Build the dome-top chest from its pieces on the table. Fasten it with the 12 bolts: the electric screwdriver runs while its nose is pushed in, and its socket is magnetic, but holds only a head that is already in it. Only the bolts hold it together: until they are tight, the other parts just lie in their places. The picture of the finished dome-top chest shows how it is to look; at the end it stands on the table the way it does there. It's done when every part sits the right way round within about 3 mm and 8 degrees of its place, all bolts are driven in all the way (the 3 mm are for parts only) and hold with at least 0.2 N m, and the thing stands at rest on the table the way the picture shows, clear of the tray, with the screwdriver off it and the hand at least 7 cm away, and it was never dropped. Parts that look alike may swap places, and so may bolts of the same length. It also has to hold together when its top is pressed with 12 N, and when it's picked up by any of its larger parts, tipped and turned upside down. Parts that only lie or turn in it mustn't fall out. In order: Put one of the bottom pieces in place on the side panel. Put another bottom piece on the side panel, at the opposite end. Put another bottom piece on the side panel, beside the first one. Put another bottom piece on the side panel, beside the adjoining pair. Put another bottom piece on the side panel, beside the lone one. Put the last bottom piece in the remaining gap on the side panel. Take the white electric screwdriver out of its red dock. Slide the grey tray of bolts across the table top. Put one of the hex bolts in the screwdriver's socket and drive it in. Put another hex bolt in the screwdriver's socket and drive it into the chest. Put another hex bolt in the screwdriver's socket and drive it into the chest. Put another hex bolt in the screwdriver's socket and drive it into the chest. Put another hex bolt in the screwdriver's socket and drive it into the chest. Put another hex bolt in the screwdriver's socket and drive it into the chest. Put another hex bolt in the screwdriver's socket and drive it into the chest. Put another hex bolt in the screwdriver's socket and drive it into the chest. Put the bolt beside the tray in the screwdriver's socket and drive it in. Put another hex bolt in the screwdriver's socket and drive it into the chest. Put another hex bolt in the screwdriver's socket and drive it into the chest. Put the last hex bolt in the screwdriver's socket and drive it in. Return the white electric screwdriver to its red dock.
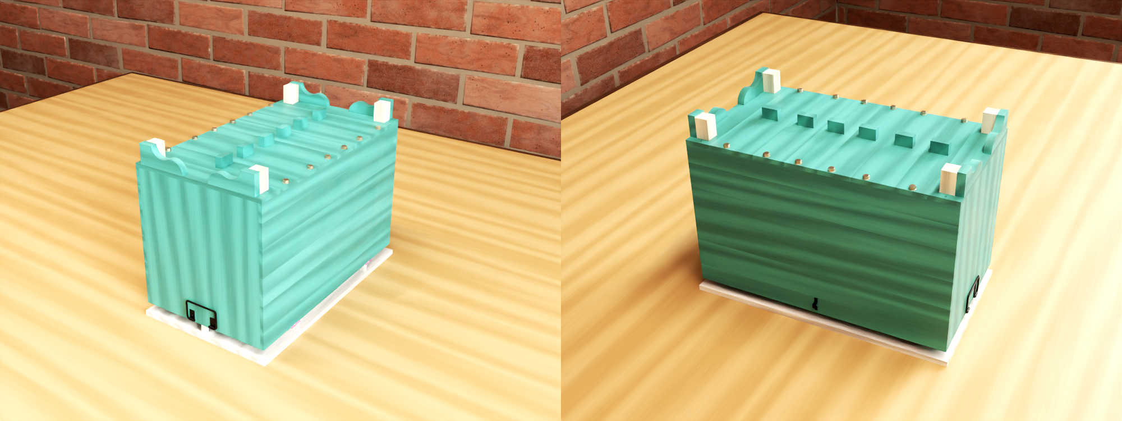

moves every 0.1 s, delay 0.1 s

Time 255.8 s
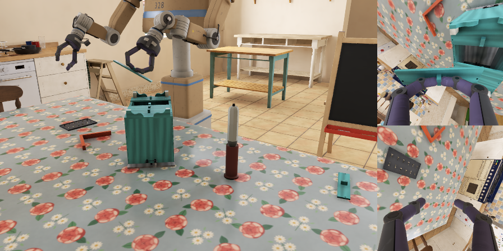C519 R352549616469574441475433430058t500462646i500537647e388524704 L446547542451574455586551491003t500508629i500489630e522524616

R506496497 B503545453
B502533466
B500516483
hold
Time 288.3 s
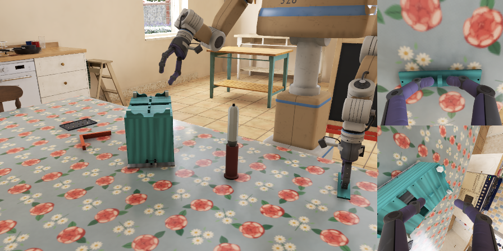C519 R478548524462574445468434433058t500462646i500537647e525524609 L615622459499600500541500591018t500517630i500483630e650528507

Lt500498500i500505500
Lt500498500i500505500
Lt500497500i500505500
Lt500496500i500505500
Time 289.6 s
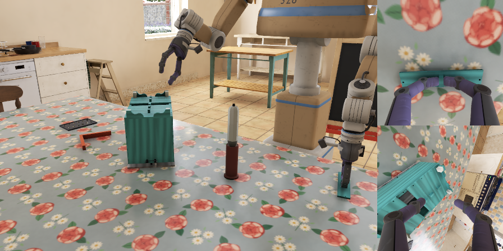C519 R478548524462574445468434433058t500462646i500537647e525524609 L615622459499600500541500591003t500512629i500492630e650528507

hold
hold
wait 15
L501492500500501500500
L501482500499502501500
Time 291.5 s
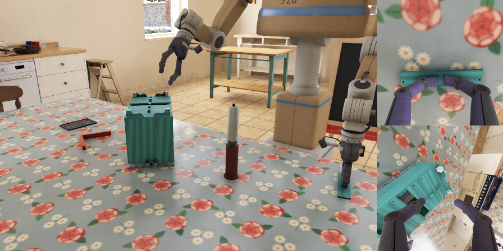C519 R478548524462574445468434433058t500462646i500537647e525524609 L615621459499600500541500591003t500512630i500492630e650528507

L500468499497505503500
L498456497494510505500i500508496
L494449493491514506500
L490447488489517507500
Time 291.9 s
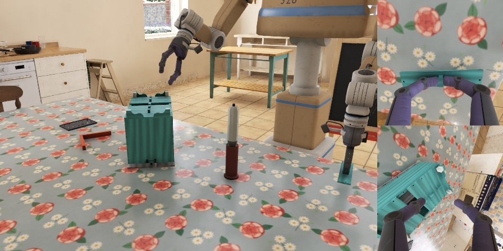C519 R478548524462574445468434433058t500462646i500537647e525524609 L614608458494600494549508587003t500512630i500492630e656532514

L485448483488519507500
L481450479486521508500
L479454477485521507500
L477456475483521507500
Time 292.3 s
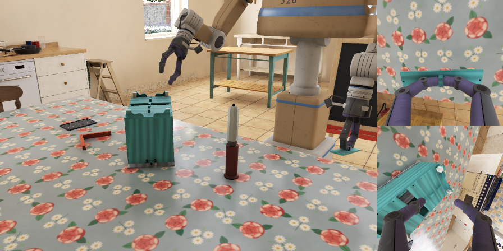C519 R478548524462574445468434433058t500462646i500537647e525523609 L607588450481596479569528567003t500512630i500492630e659534517

L476458474483520506500i500507496
L475458473482519505500
L475458474482517504500
L476458473483516503500
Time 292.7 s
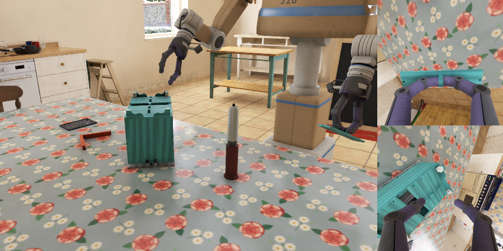C519 R478548524462574445468434433058t500462646i500537647e525524609 L595568437465586462582548532003t500512630i500492630e656532512

L477459473484514502500
L477460473486512502500
L480464478489509502500
L485471484492506501500
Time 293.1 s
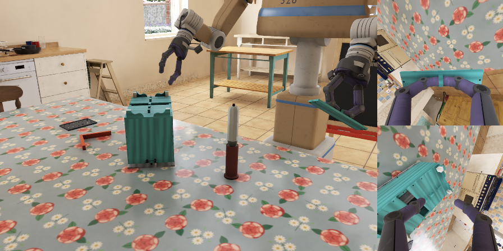C519 R478548524462574445468434433058t500462646i500537647e525524609 L586554427457577454584553510003t500512630i500492630e654528506

L492482492495504501500
L497491497
hold
hold
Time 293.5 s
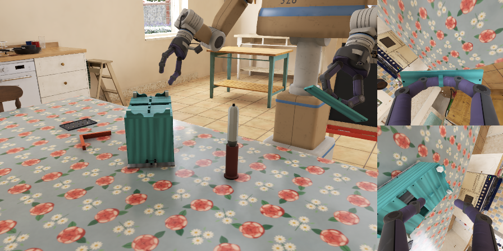C519 R478548524462574445468434433058t500462646i500537647e525524609 L582548423454574451584554503003t500512630i500492630e651525502

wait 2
B500497499
B502487494
B504471486
B505458479
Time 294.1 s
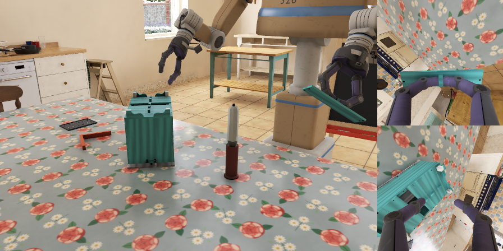C519 R477548525461574445468434433058t500462646i500537647e523524610 L581548424453574452584555502003t500512630i500492630e649526503

B506451476
B506452477
B505462482
B503477489
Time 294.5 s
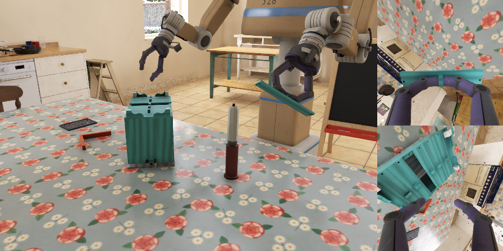C519 R454549548458574448463434435058t500462646i500537647e507524630 L551548440450574455584554496003t500512630i500492630e625526513

B502487493
B504481490
L501499500500500500500 B507467484
B510455478
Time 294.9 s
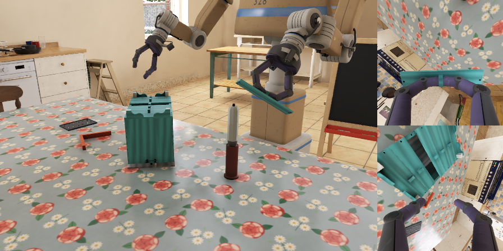C519 R450547554456574450462433436058t500462646i500537647e501524637 L543548444448574457583555495003t500512630i500492630e615525517

B511450475
B510455477
B507466483
B504482491
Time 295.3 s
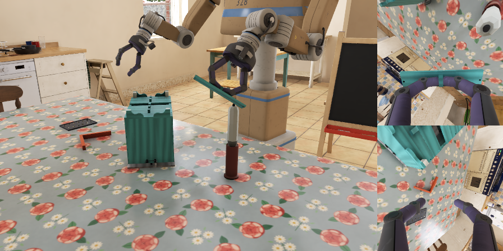C519 R427549577453574452457434439058t500462646i500537647e488524653 L513548460447574459584554489003t500512630i500492630e594526526

B503487494
B507478489
B511464482
B514454477
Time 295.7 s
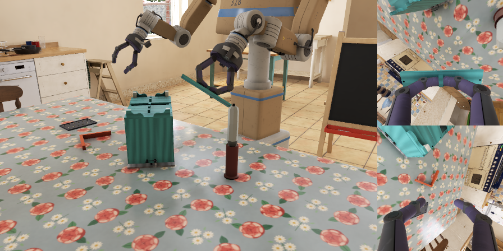C519 R423547584451574454456433440058t500462646i500537647e481523662 L506548465445574462582555487003t500512630i500492630e583525531

B515453476
B513459479
B509473486
B505486493
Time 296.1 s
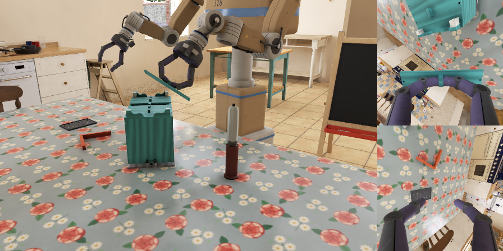C519 R403549606449574456451434443058t500462646i500537647e470524676 L478548482443574464582554481003t500512630i500492630e565526540

B506485492
B511473486
B516460479
B518455476
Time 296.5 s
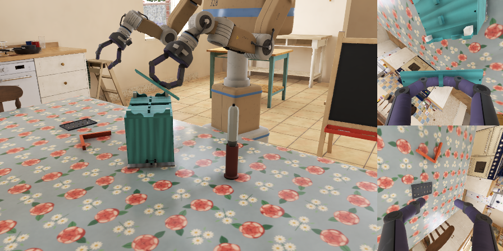C519 R397547613447574459450433444058t500462646i500537647e462523685 L469548487441574467581555479003t500512630i500492630e552525545

B518455477
B514465482
B509479489
hold
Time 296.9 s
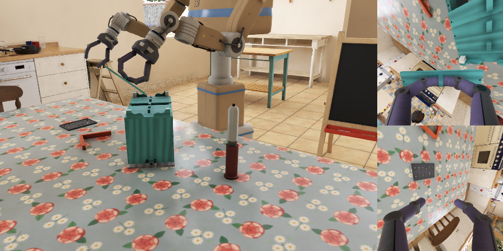C519 R380549634446574461447434448058t500462646i500537647e454524697 L444548504441574469580554474003t500512630i500492630e537526553

hold
hold
hold
hold
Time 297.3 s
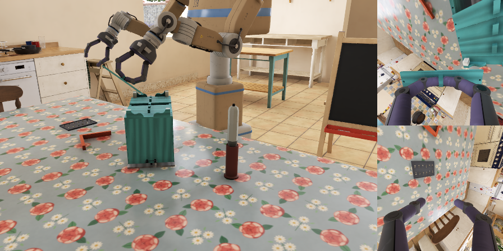C519 R380548634445574462447434448058t500462646i500537647e453524699 L444548504440574470580554474003t500512630i500492630e534525554

hold
hold
hold
hold
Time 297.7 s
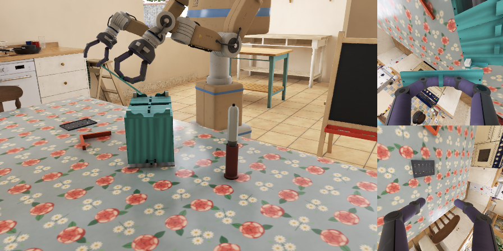C519 R380548635445574462447434448058t500462646i500537647e453524699 L443548504440574470580554474003t500512630i500492630e535525554

hold
hold
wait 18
L502499501
L503504504503498496500
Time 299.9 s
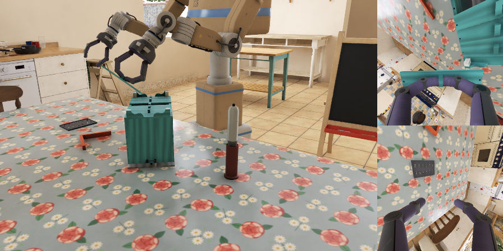C519 R380548635445574462447434448058t500462646i500537647e453524699 L443548504440574470580554474003t500512630i500492630e535526554

L505511508507497491500
L510517518511495486500
L516520528512494483500
L521520535513492482500
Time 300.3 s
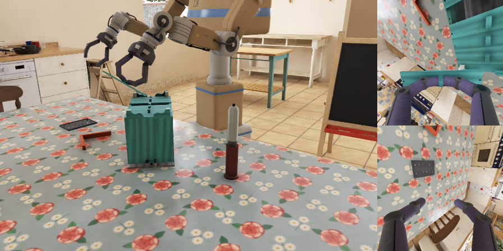C519 R380548635445574462447434448058t500462646i500537647e453524699 L446554509452584476588545484003t500512630i500492630e531524556

L525521538513492481500
L525521537512492480500
L525523535512492479500
L520522527511492481500
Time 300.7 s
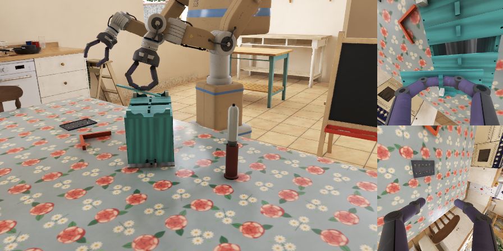C519 R380548635445574462447434448058t500462646i500537647e453524699 L456563525478597488598522500003t500512630i500492630e528523560

L515521520509493484500
L509518512505496490500
L505514504
L503508500
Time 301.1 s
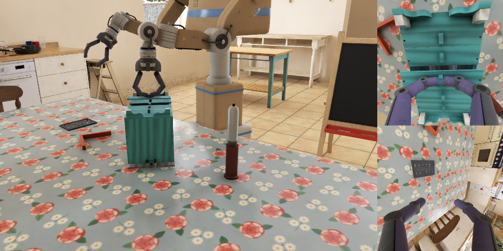C519 R380548635445574462447434448058t500462646i500537647e453524699 L461572532497600497599503510003t500512630i500492630e526522560

hold
L502499500
hold
hold
hold
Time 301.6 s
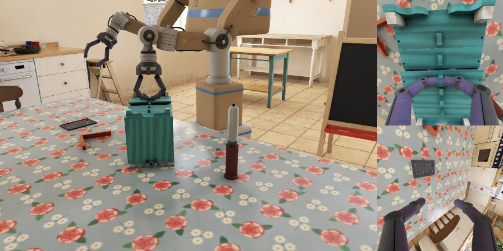C519 R380548635445574462447434448058t500462646i500537647e453524699 L461574532497600497599503510003t500512630i500492630e526522560

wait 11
L501500500498500500500
L502501500494500500500t500496498i500506497
L502502500492499499500
L502501501492499499500t500497498
L501500500494500500500
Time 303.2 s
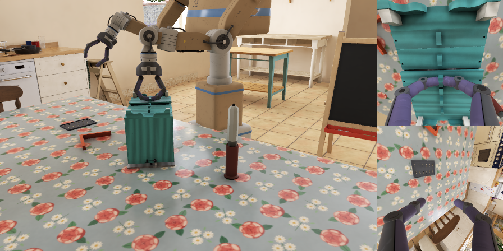C519 R380548635445574462447434448058t500462646i500537647e453524699 L461575532498600491599503510003t500512630i500492630e527523559

hold
Li500505497
hold
hold
hold
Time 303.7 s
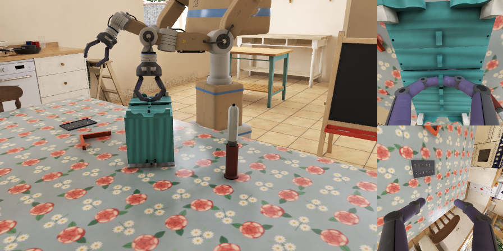C519 R380548635445574462447434448058t500462646i500537647e453524699 L461575532498599486599503510003t500512630i500492630e528523558

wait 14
L501500501
L501501501
L502501501
L502500501
hold
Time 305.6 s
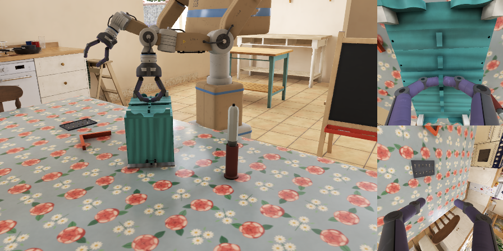C519 R380548635445574462447434448058t500462646i500537647e453524699 L461576532498599486599503510003t500512630i500492630e528523559

L502500501502500501500i500506497
L502500500505500501500t500497499
L502501499508500501500
L502502499509500500500
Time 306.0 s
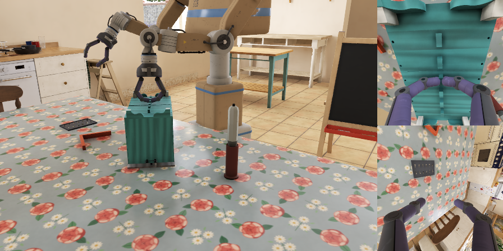C519 R380548635445574462447434448058t500462646i500537647e453524699 L461576532497599490599504510002t500511629i500493630e527523559

L502502499507500500500
hold
L502501500
L502499500
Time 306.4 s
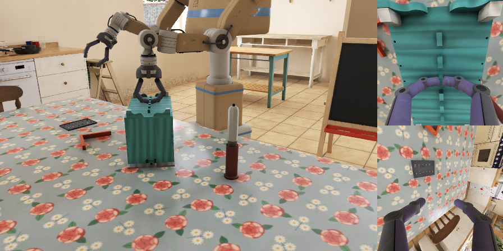C519 R380548635445574462447434448058t500462646i500537647e453524699 L461577532497600498599503510002t500511630i500493630e526522560

hold
L502498500t500497498
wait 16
Lt500499499i500502499
Lt500501500i500499500
Lt500503500i500497500
Lt500505500i500495500
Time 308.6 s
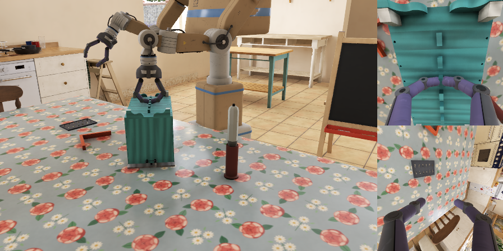C519 R380548635445574462447434448058t500462646i500537647e453524699 L461577532497600498599503510002t500511629i500493630e526522560

L501498500t500509500i500489500
Lt500507500
hold
hold
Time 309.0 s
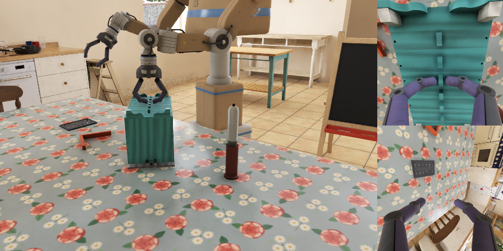C519 R380548635445574462447434448058t500462646i500537647e453524699 L461577532497600498599503510019t500519630i500484630e526522560

hold
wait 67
L502497500
L502490500
L502482499499500501500
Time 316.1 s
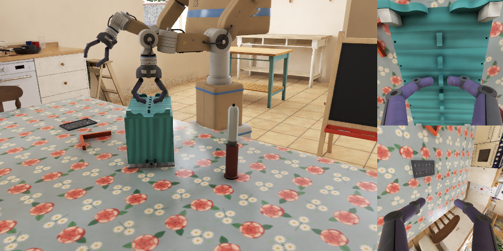C519 R380548635445574462447434448058t500462646i500537647e453524699 L461576532497600498599503510024t500521630i500480630e526522560

L500476494497500506500
L498473487495500511500
L493470476492500517500
L488470466490500521500
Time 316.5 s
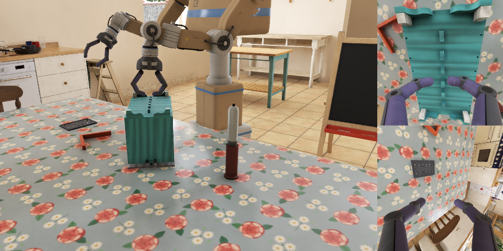C519 R380548635445574462447434448058t500462646i500537647e453524699 L460568530489599494599511510024t500521630i500480630e528524560

L484472461490500522500
L483474459490501522500
L482475460489500522500
L482476464490500520500
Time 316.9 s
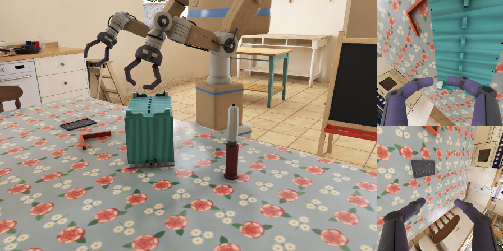C519 R380548635445574462447434448058t500462646i500537647e453524699 L453557514461590481591540506024t500521630i500480630e532526559

L485481474492500517500
L489485484494500513500
L494492493496500507500
L498496498498500503500
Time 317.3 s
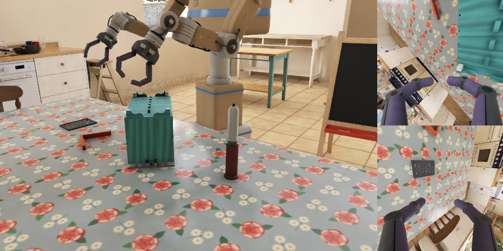C519 R380548635445574462447434448058t500462646i500537647e453524699 L446549503442576471579561500024t500521630i500480630e533526558

hold
hold
hold
hold
B493505494
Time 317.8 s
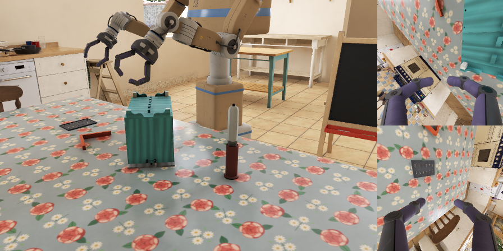C519 R380548635445574462447434448058t500462646i500537647e453524699 L445548502440574470578563499024t500521630i500480630e534526557

B481513483
B470521473
B467523471
B472518476
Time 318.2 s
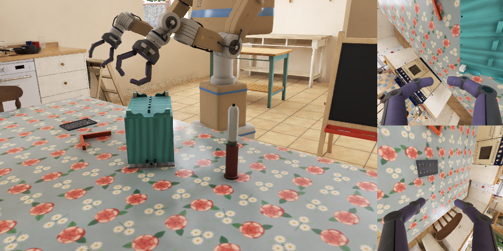C519 R387548641444574464444434450058t500462646i500537647e464524701 L447548505439574472578562496024t500521630i500480630e539526557

B483510486
B488507489
B480512483
B469518474
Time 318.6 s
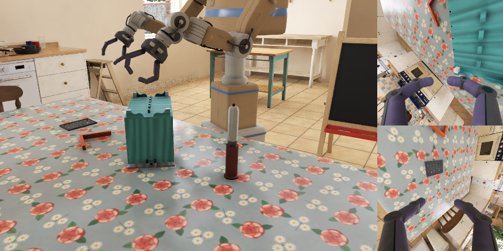C519 R398548647442574467442434453058t500462646i500537647e476523705 L451548509437574476578563492024t500521630i500480630e544526556

B465520471
B471517475
B483510486
B487506490
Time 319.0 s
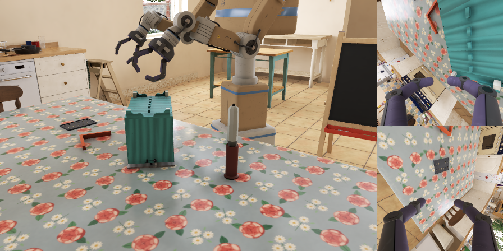C519 R417547659439574471439433458058t500462646i500537647e498523709 L459547517435574480576563486024t500521630i500480630e553526556

L493502500 B480509484
B469514475
B463517471
B468514475
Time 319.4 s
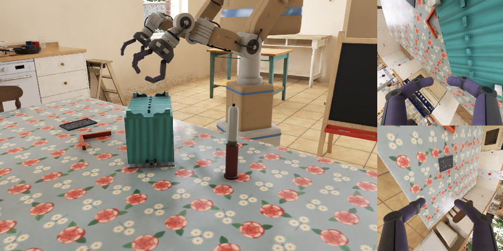C519 R421549664439575474436434460058t500462646i500537647e508524711 L458549521436575483576562482024t500521630i500480630e558526556

B482508486
B487505490
B480507484
B468512474
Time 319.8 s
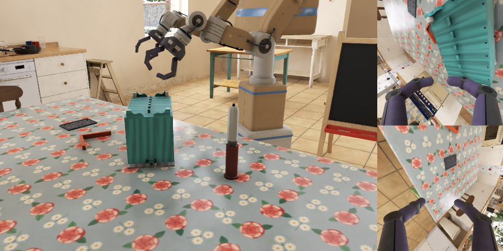C519 R436548672437575478434434464058t500462646i500537647e526523715 L464548526434574487575562478024t500521630i500480630e565526556

B463514471
B468511475
B481506486
hold
